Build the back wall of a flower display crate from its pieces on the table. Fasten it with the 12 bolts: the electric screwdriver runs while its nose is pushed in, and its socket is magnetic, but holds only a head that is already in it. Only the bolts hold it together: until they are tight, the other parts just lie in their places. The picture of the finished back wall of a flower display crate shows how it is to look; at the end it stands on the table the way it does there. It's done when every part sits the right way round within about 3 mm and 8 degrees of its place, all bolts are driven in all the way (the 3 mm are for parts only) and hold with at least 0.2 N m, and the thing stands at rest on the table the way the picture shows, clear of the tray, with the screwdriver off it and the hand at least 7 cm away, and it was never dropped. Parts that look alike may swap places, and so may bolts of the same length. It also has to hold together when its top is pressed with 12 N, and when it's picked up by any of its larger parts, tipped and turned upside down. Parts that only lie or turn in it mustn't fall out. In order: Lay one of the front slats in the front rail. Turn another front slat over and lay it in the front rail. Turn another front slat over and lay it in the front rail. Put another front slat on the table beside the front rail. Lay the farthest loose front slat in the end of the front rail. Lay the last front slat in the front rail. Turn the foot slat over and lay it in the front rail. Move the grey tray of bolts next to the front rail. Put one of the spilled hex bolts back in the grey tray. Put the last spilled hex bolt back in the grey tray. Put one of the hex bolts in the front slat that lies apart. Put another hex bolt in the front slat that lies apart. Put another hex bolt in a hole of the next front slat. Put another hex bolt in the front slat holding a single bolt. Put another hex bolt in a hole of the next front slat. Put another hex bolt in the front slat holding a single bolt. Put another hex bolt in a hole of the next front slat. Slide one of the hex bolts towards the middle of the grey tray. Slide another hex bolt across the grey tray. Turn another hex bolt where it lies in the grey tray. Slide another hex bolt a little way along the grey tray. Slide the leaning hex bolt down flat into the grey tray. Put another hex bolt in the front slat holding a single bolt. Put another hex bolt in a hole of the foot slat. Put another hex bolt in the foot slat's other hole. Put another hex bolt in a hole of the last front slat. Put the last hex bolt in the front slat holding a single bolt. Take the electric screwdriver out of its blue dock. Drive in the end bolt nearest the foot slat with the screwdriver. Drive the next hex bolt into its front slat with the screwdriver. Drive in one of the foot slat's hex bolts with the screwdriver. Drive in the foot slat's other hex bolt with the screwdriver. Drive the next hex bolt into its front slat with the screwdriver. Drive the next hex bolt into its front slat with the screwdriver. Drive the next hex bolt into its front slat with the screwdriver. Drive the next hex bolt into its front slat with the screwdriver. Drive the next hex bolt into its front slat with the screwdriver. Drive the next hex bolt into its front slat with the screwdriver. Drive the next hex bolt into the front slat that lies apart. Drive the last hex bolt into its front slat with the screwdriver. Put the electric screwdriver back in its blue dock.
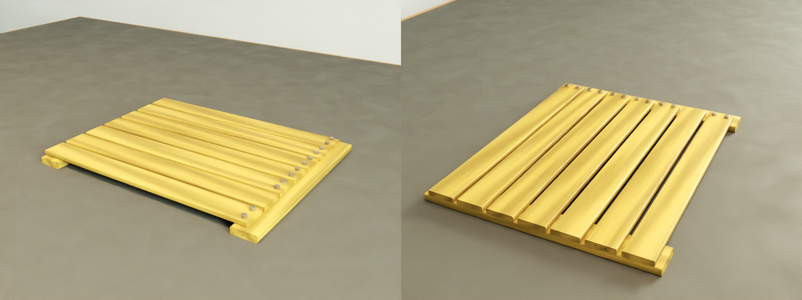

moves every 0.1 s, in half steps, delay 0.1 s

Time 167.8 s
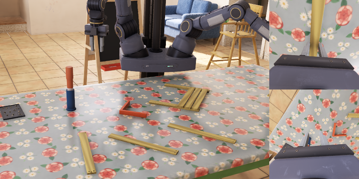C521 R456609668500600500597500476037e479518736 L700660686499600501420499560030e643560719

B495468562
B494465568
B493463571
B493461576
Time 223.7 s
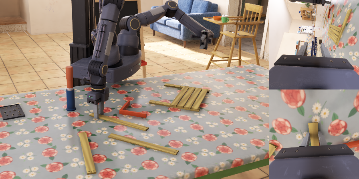C521 R462672609501600500549499587030e477541636 L604616757467501406499600501046e562577840

hold
R497500500500500500516
hold
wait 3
R499498502
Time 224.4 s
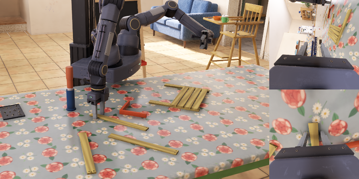C521 R462672609500600500549499587046e477541636 L604616757467501406499600501046e562577840

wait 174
R498492499
R500484500498504499506
R504476498498512499500
R509472494500524500500
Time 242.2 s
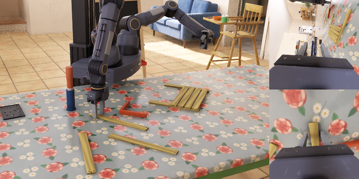C521 R462670609501600500549500587046e477540637 L604616757467501406499600501046e562577840

R514470488500538500500
R519472487500552500500
R523476489500564500500
R525480489501568498500
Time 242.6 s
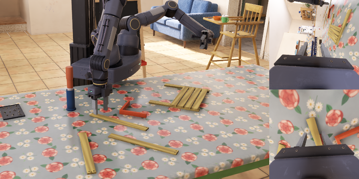C521 R465664607501600499570500571052e482537641 L604616757467501406499600501046e562577840

R528482486501572498500
R527484483500572500500e555512516
R527486483500574500500
R526488485500574500500
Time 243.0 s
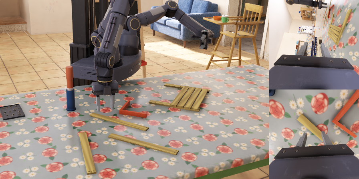C521 R471660604501600500596499528052e491538645 L604616757467501406499600501046e562576840

R525490486500572500500
R528490486500572500500
R527492483500574500500
R526496482500572500500e547530510
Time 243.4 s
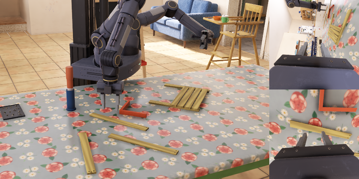C521 R477658601500600499597500475052e501541648 L604616757467501406499600501046e562576840

R525496483500572500500
R525494483500572500500
R526496485498574499500
R528500486498574499500e540532510
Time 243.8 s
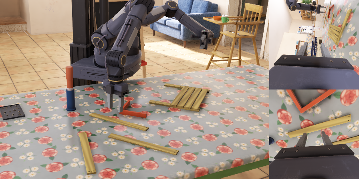C521 R483657597499600500571500430052e510547650 L604616757467501406499600501046e562576840

R528500486500572500500
R529502484500574500500
R528504486500574500500
R528506486500572500500
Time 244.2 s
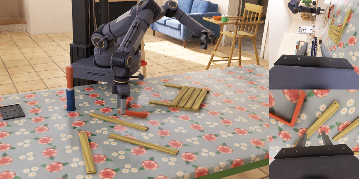C521 R489657594499600499525500403052e517554651 L604616757467501406499600501046e562576840

R528508486498572499500e529540504
R528512486498568499500
R522516487500558500500
R514522488500546500500
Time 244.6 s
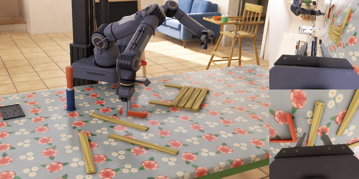C521 R495659591499600500474499403052e523561653 L604616757467501406499600501046e562576840

R509526492501530498500
R505524496500516497500
R501516498498508499500
R500510500
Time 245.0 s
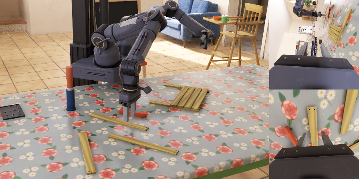C521 R498664589500600500452500412052e525567651 L604616757467501406499600501046e562576840

R500504500
hold
hold
hold
hold
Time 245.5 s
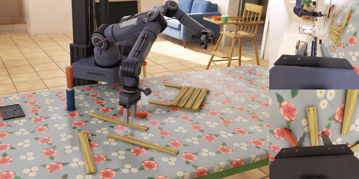C521 R498666588499600500451500413052e525568651 L604616757467501406499600501046e562576840

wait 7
R497500500500500500490
R499504502
R498510503
R499518504500498500500
R500522503
R499518502e505518496
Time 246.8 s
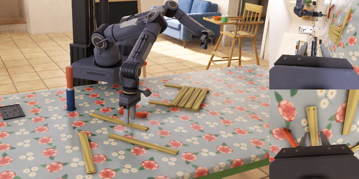C521 R498668589499600500451499413042e525569650 L604616757467501406499600501046e562576840

R497512500
R497508500
hold
hold
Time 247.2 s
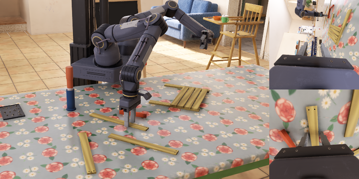C521 R498671589499600500451500413042e526571650 L604616757467501406499600501046e562576840

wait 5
R500500500500500500479
hold
hold
hold
hold
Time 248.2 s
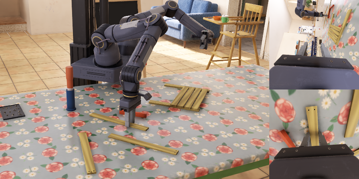C521 R498671589499600500451499413030e526571650 L604616757467501406499600501046e562576840

hold
R497496500
R497486500
R497472500
R500458500
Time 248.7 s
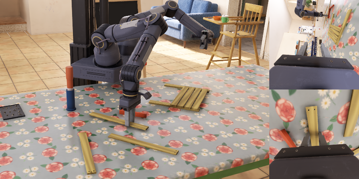C521 R498670589499600500451499413030e526571650 L604616757467501406499600501046e562576840

R500454500
R500460500
R499472502
R499486502
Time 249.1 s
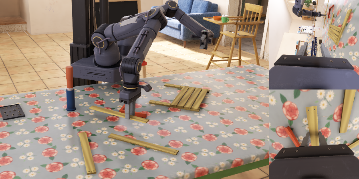C521 R498661589499600500451499413030e525565652 L604616757467501406499600501046e562576840

hold
hold
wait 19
R501498506500498500500
R505496514500494500500
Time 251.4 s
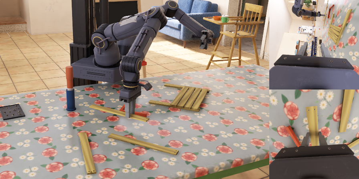C521 R498660589499600500451499413030e525564652 L604616757467501406499600501046e562576840

R512490528500488500500e511488525
R517484545501480498500
R524476562500472500500
R532472578500466500500e513456574
